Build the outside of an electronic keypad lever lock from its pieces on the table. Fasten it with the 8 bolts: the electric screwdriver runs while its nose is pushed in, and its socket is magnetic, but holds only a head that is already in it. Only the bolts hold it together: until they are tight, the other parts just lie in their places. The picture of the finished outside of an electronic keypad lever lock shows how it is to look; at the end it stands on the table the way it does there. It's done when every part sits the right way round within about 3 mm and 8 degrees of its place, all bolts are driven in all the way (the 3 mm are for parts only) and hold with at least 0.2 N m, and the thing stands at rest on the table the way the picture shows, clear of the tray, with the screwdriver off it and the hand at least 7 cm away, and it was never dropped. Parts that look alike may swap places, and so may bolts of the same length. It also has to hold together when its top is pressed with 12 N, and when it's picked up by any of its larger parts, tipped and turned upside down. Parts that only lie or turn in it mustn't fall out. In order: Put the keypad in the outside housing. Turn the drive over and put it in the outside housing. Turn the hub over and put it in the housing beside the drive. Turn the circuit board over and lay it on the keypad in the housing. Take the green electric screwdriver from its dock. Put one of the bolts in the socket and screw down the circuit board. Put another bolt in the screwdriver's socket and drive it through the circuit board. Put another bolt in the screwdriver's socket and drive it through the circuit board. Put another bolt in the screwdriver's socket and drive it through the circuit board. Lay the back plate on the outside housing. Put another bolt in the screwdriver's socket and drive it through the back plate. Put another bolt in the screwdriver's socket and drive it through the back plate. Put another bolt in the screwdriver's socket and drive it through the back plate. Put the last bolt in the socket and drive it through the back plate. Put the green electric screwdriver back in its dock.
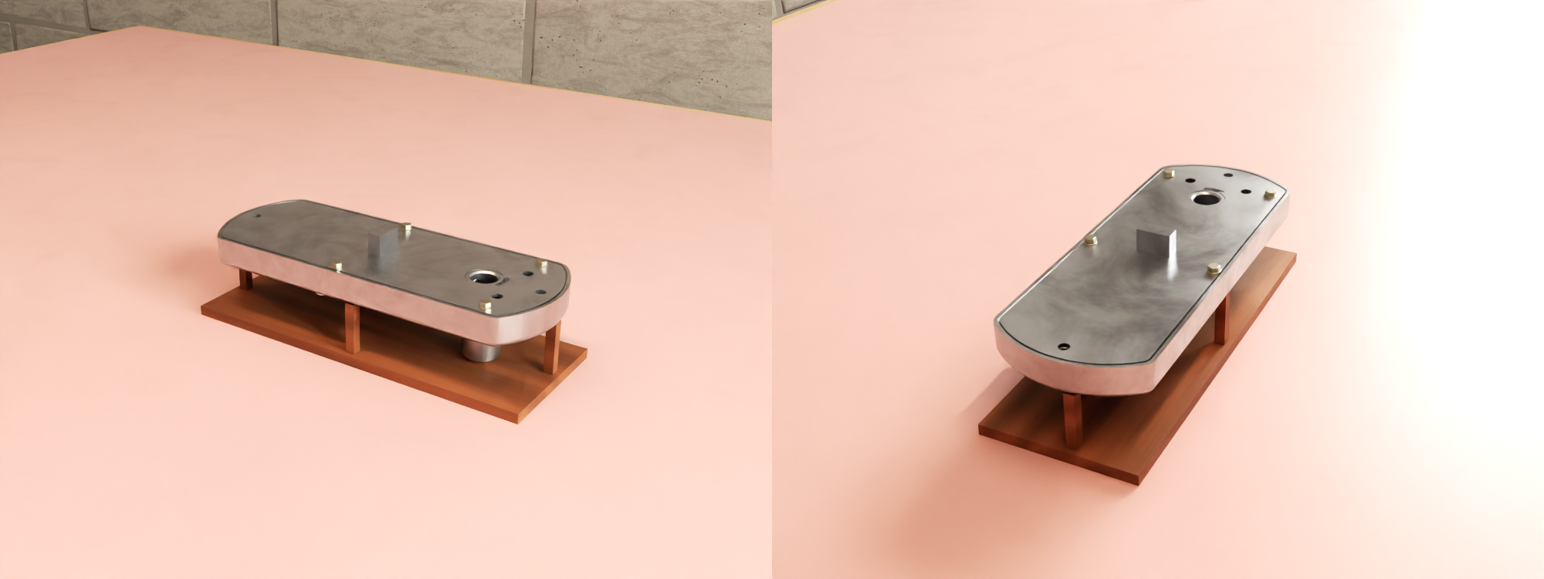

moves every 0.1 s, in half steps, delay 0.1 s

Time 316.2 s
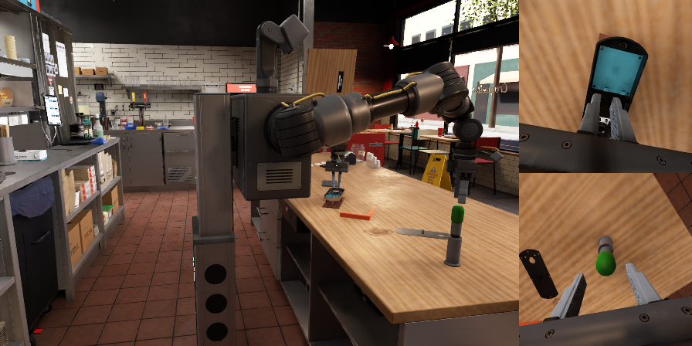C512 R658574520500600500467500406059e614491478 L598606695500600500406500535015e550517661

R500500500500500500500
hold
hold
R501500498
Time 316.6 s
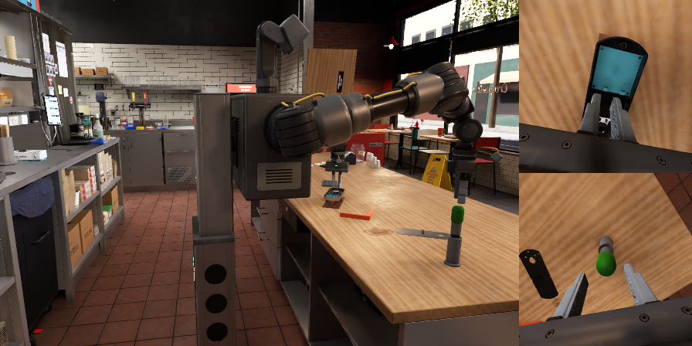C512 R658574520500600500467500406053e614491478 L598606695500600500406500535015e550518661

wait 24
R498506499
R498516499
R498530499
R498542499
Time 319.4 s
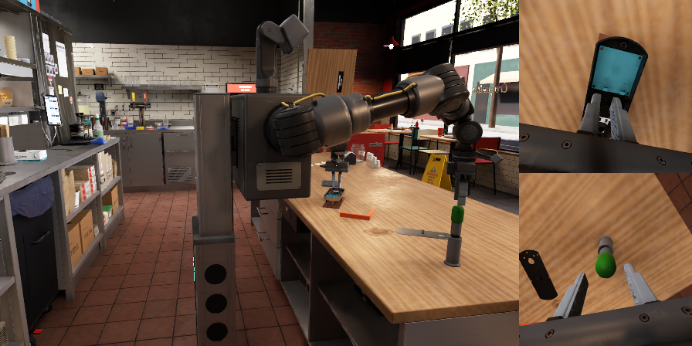C512 R658576520500600500467500406053e615492478 L598606695500600500406500535015e550518661

R498550499
R499552502
R499552502
R499550502
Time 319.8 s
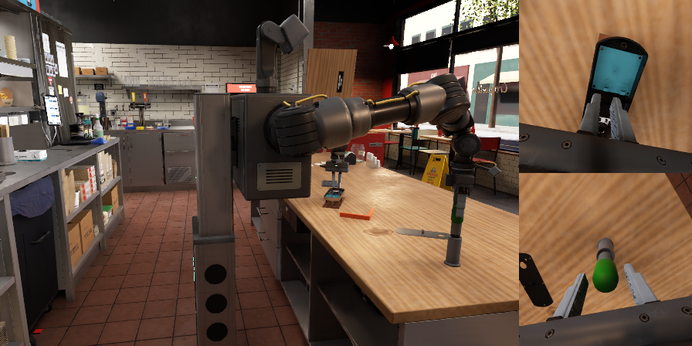C512 R658586520500600500467500406053e616498478 L598606695500600500406500535015e550518661

R500542500
R501530498
R501518498
R500510500
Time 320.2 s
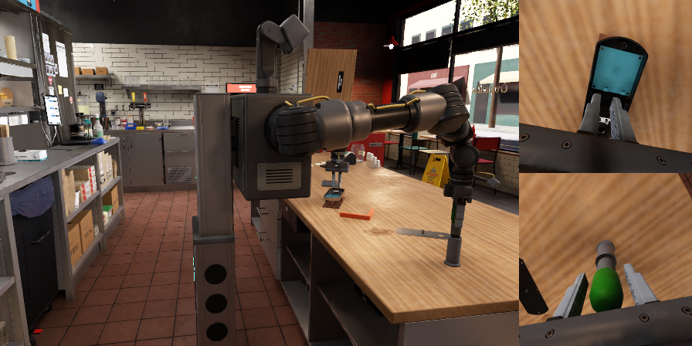C512 R658594520500600500467500406053e617503478 L598606695500600500406500535015e550518661

hold
hold
R500500500500500500460
R500500500500500500460
R498500499500500500460
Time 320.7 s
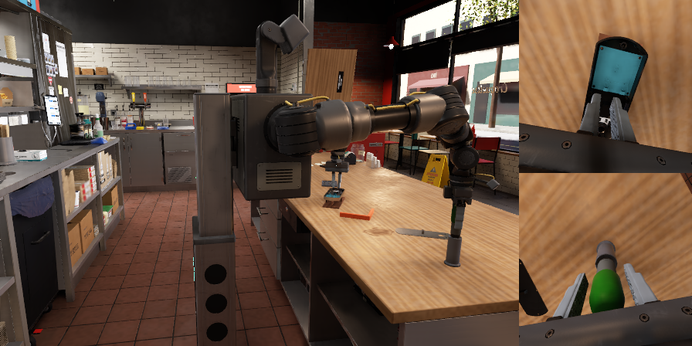C512 R658595521500600500467500406053e617504479 L598606695500600500406500535015e550518661

R498498499500500500460
R500498500500500500463
hold
hold
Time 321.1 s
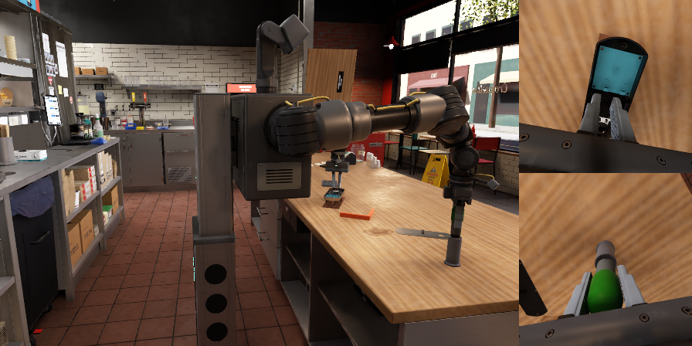C512 R658595521500600500467500406035e617504479 L598606695500600500406500535015e550518661

hold
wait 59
R500494500
R500486500
R498472499
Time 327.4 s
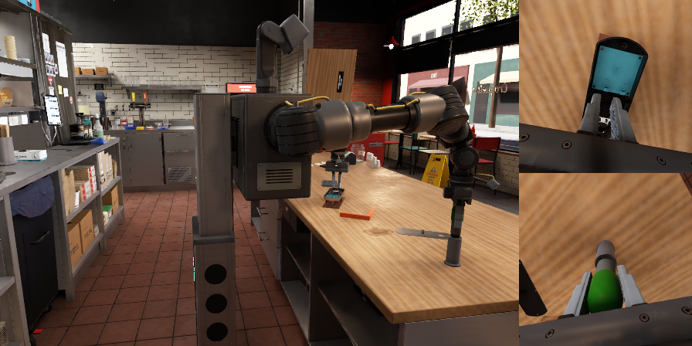C512 R658594521500600499467499406035e617504479 L598606695500600500406500535015e550518661

R498458499
R498444499
R499432497
R499426497e490448497
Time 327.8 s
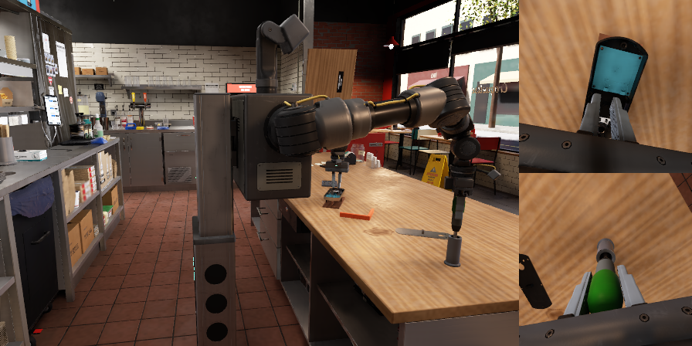C512 R658586521500600500467500406035e616499478 L598606695500600500406500535015e550518661

R501424498
R500430500
R499442502
R499456502
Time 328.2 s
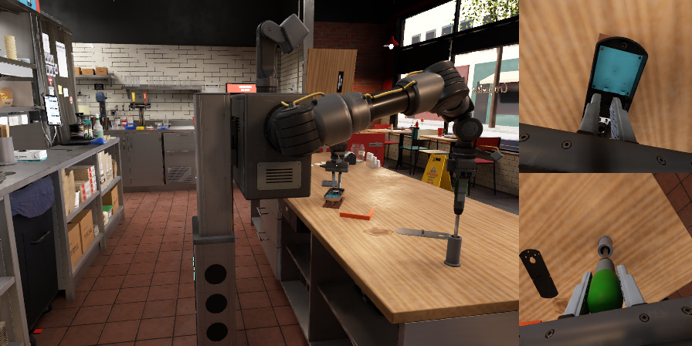C512 R658572520500600500467500406035e614490478 L598606695500600500406500535015e551517661

R500474500
R500484500
R498490499
R498492499
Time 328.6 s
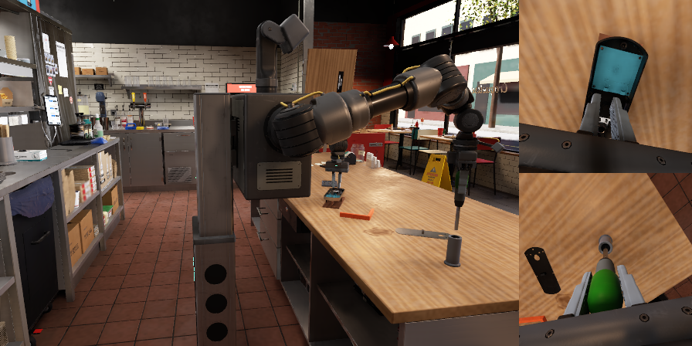C512 R658567521500600500467500406035e613486478 L598606695500600500406500535015e551517661

hold
hold
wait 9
L500496500
L500490500
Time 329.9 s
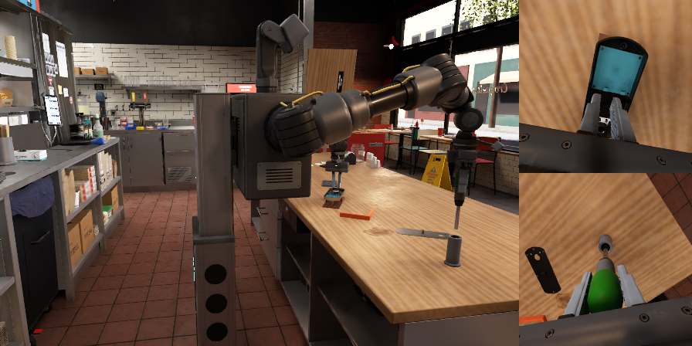C512 R658567520500600500467500406035e613486478 L598606695500600500406500535015e551517661

L501476498
L501462498
L498450499
L496450498e488464505
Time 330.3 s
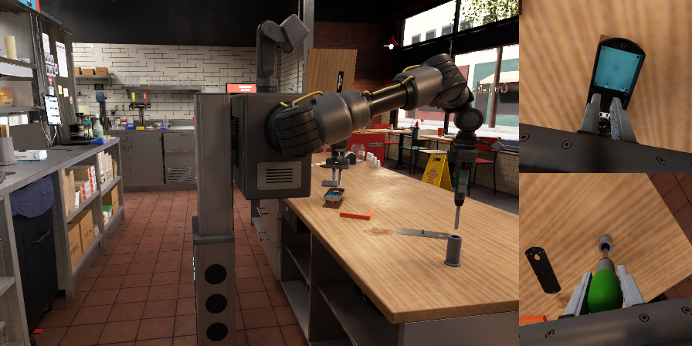C512 R658567520500600500467500406035e613486478 L599601695500600500406500535015e550515662

Re498496499 L496456498
L499468497
L503478499
L498492499
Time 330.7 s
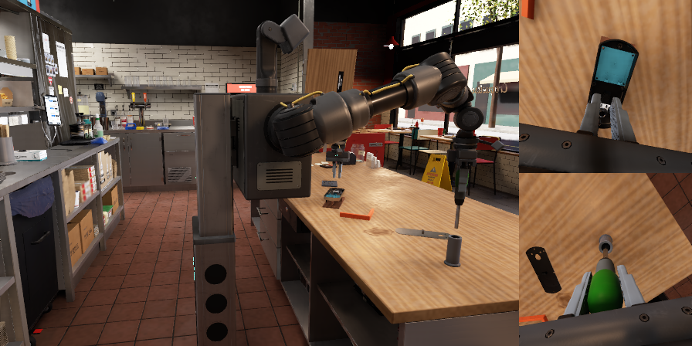C512 R658566521500600500467500406035e613485478 L598592694500600500406500535015e548508662

hold
hold
hold
hold
hold
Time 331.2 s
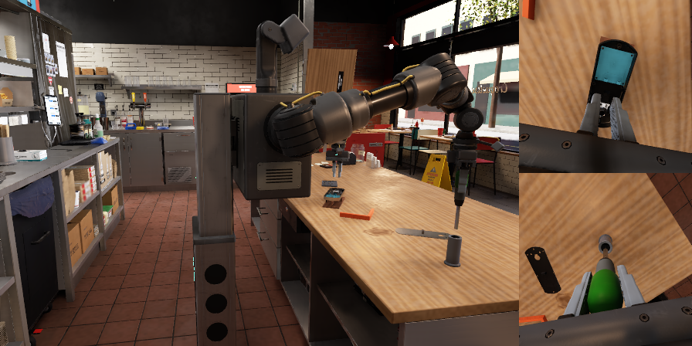C512 R658567520500600500467500406035e613486478 L598592694500600500406500535015e549507662

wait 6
L502498496500504500500
L503500495500510500500
L502500492500516500500e499506502
L503500490500522500500
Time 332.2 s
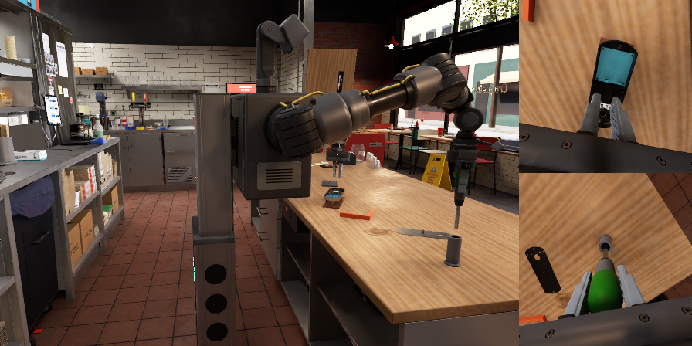C512 R658567521500600500467500406035e613486478 L599592694500600500407500538015e549507662

L505500487500528500500
L507502483500534500500
L509502480500540500500
L510502478499546502500
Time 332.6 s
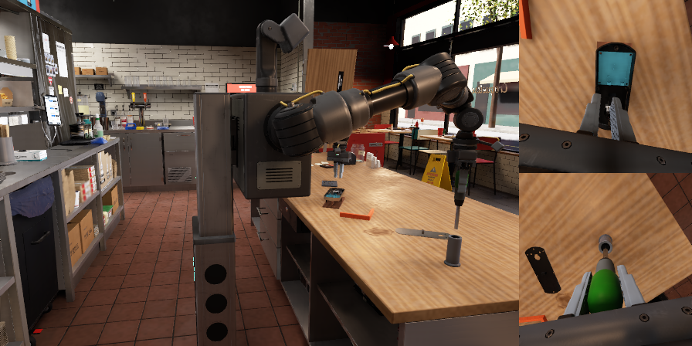C512 R658567521500600500467500406035e613485478 L600592691500600500416500554015e548508662

L510500474499552502500
L511500472499558502500
L509502471500564500500e500500500
L510502469497568501500
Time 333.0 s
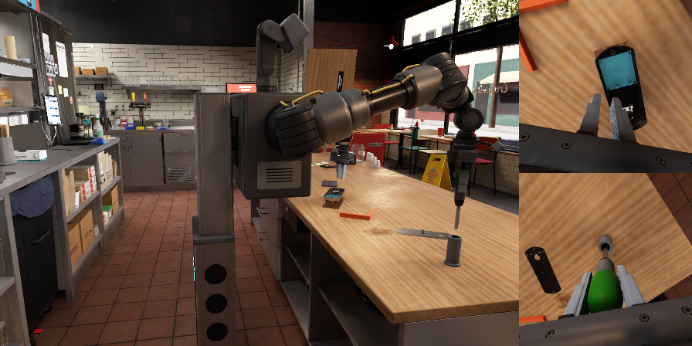C512 R658567520500600500467500406035e613485478 L602593687499600500440499580015e549506662

L510502465497572501500
L512502461499578502500
L511500458500582500500
L510500457499586502500e502498496
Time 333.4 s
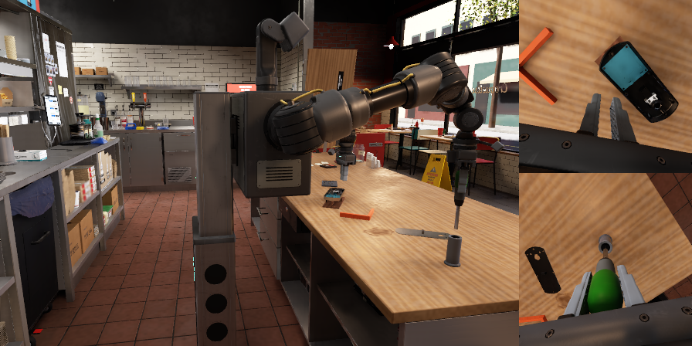C512 R658567521500600500467500406035e613485478 L604593680498600500485500599015e550506661

L511500456497590501500
L510502453497594501500
L510500453497596501500
L505502450499598502500e506496497
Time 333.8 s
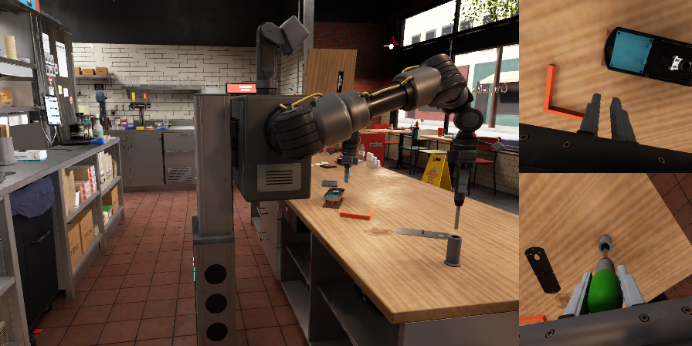C512 R658566520500600500467500406035e612486478 L607593671498600501545500589015e551505660

L503500449499602502500
L503500449497604501500
L501502448496606503500
L500500445496606503500e506496494
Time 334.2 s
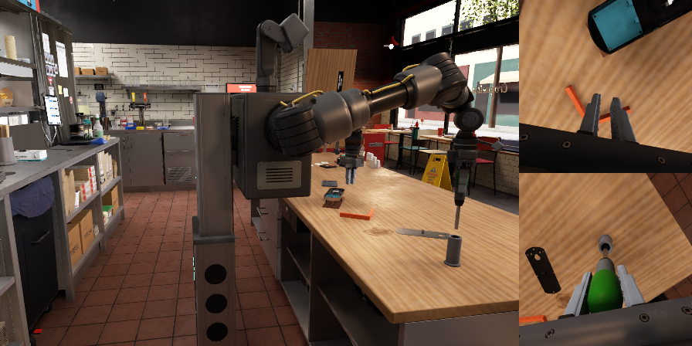C512 R658567520500600500467500406035e613485478 L607594661498600501592502540015e552503660

L500500445497608501500
L498498446497610501500
L495496447497608501500e505492496
L490500447497608501500
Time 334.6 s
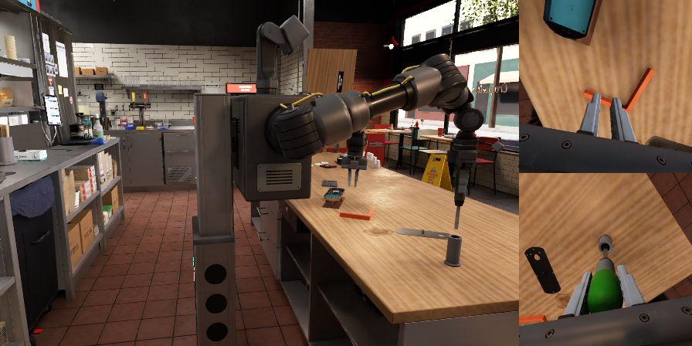C512 R658567520500600500467500406035e612486478 L608594651498600502594503467015e553502658

L489500449497606501500
L489498449496606503500
L487498449496606503500e505496496
L486498451497604501500
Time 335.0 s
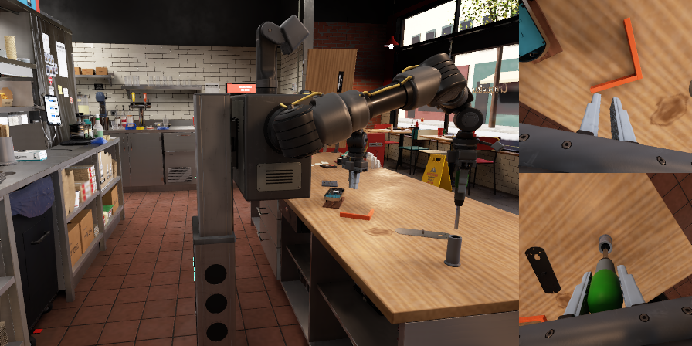C512 R658567521500600500467500406035e613486479 L606594640498600502548502412015e554500657

L485498453497600501500
L484496455497598501500
L481496455497596501500
L479498459497592501500
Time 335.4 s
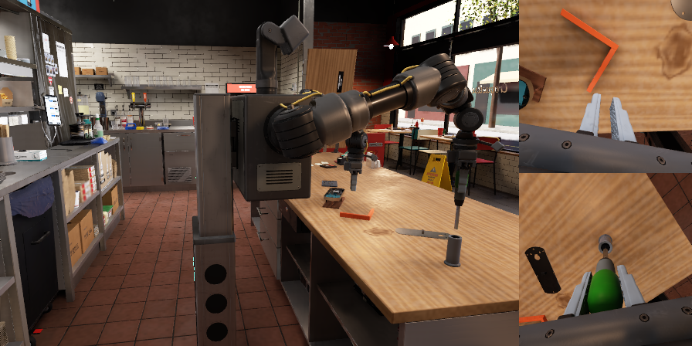C512 R658567521500600500467500406035e612486479 L603593631498600502480501402015e555499656

L480498462497588501500e504498497
L481498464497584501500
L480496466497582501500
L479498468500576500500
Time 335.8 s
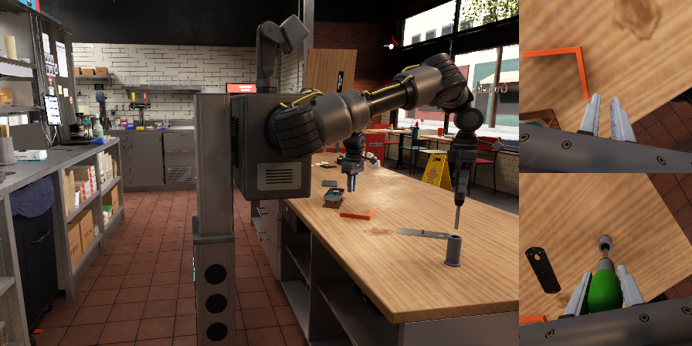C512 R658566520500600500467500406035e613486478 L599593623499600501426500432015e556498656

L481496469500572500500
L481496472497566501500
L484496475497562501500
L484498480498556499500
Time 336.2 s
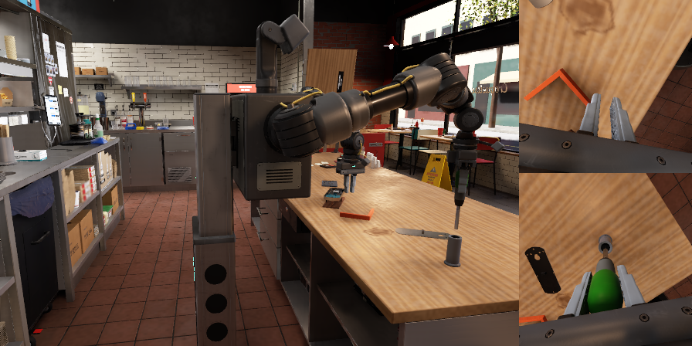C512 R658567520500600500467500406035e613486478 L595593617500600501403500477015e557496655

L484498480500550500500
L485498482499544502500
L488498484499538502500
L489498487498532499500
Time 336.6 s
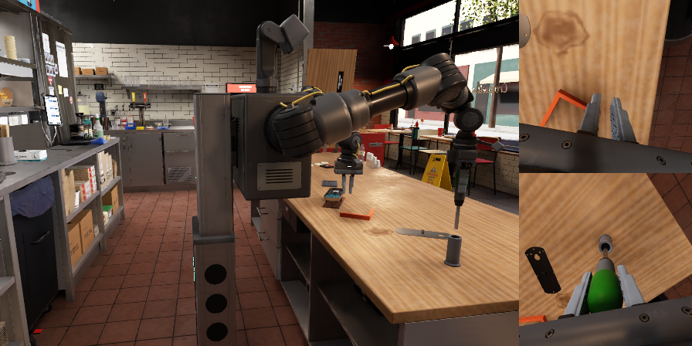C512 R658567520500600500467500406035e613486478 L592592613500600501401500512015e557496654

L490498490498526499500
L492498493500520500500
L496500495500514500500
L497500496500508500500
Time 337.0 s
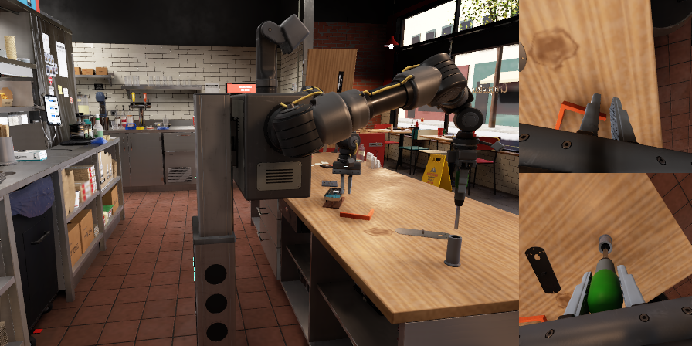C512 R658567521500600500467500406035e613486478 L591592611500600500405500531015e557496654

hold
hold
hold
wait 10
R495498493 L499504502
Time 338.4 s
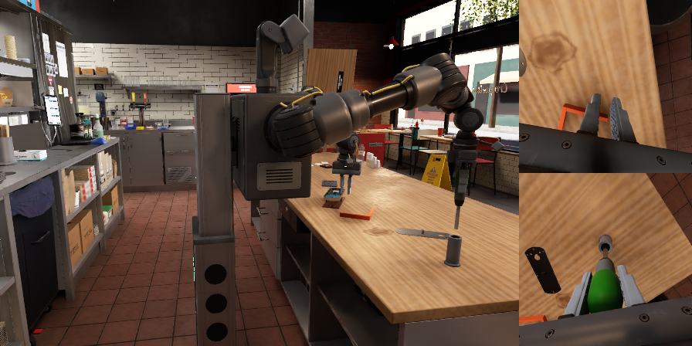C512 R658567520500600500467500406035e613486478 L590592610500600500406500535015e557496654

R490498481 L499508502
R479496463 L500516500
R465492447e503468420 L501520498
R453488428 L499520497
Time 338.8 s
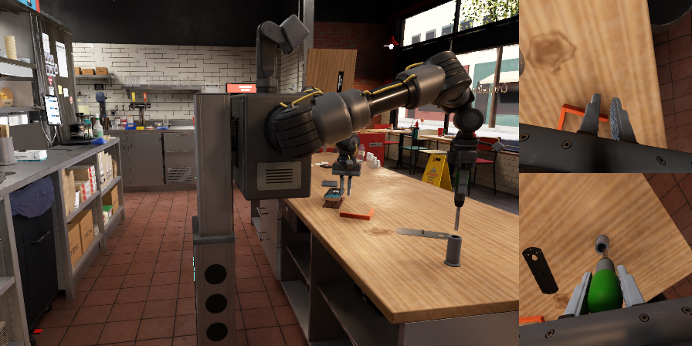C512 R656567517500600500467500406035e614485473 L590594611500600500406500534015e557497654

R442486414e495464388 L496514498
R438486409 L498508499
R436486408 L498506499
R436486408
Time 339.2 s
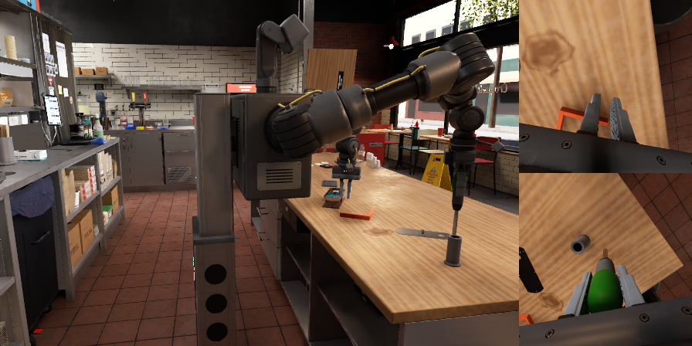C512 R646565502501600500467500406035e613478451 L590597611500600500406500535015e558499654

R436486408
R437486406e467486398
R437486406
R441488413
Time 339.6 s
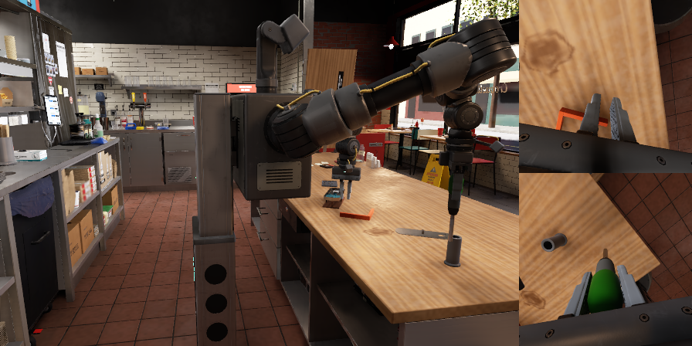C512 R633562483501600500467500406035e608475430 L590598610500600500406500535015e558499654

R446494420
R458506436
R470516454
R484520475
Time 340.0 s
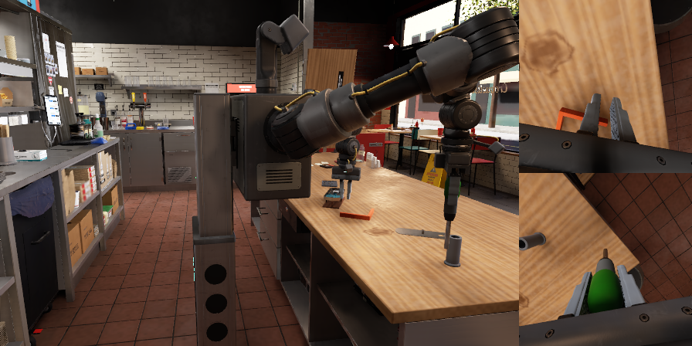C512 R623562467501600500467500406035e601476412 L590597610500600500406500535015e558499654

R493516492e499504493
R498510499
R500506500 L499500502
hold
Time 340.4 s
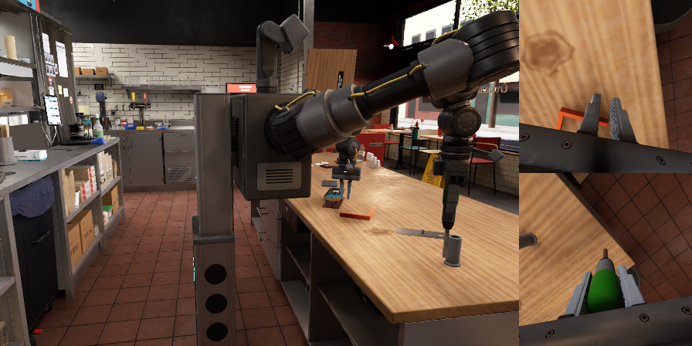C512 R621565464500600500467500406035e601477410 L590597610500600500406500535015e558499654

hold
hold
hold
hold
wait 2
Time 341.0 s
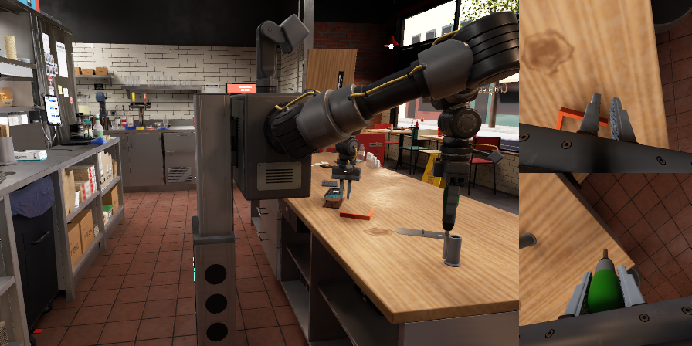C512 R621566464500600500467500406035e601478410 L590597611500600500406500535015e558499654

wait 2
B500500499
R496498498 L502500496 B500500495
R494498490500502500500 L507500492500502500500 B500500489
R491498479500504500500 L513500484500504500500 B500500481
R489500471500506500500 L520498477500506500500 B500500474
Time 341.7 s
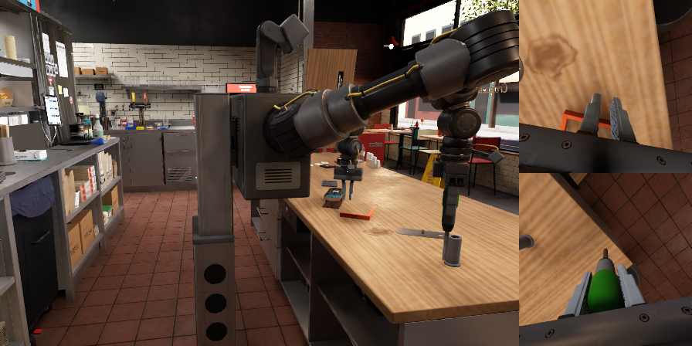C512 R619566461500600500464500407035e599478408 L593598608500600500407500537015e561499653

R488500468500508500500 L522498473500508500500 B500500466
R485498469500508500500 L522498473500508500500 B500500460
R483496472500506500500 L521500475500508500500 B500500454
R481498476500506500500 L517500477500506500500 B500500448
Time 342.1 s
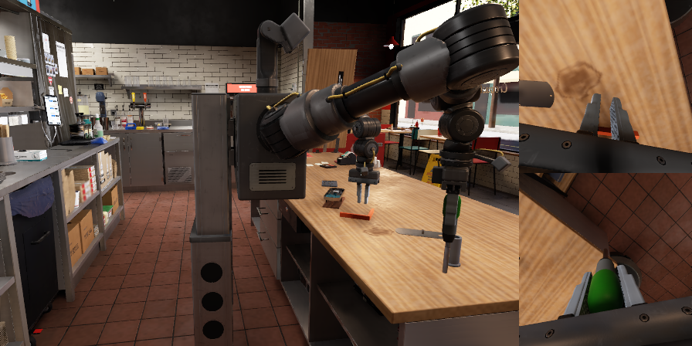C512 R610566443500600500451500413035e585479393 L606597592500600500414500551015e577499642

R483498477500506500500 L513500477500506500500 B500500443
R483498477500506500500 L513498475501506498500 B500500437
R482498479500506500500 L512498474501506498500 B500500432
R480498482500506500500 L511498476500506500500 B500500427
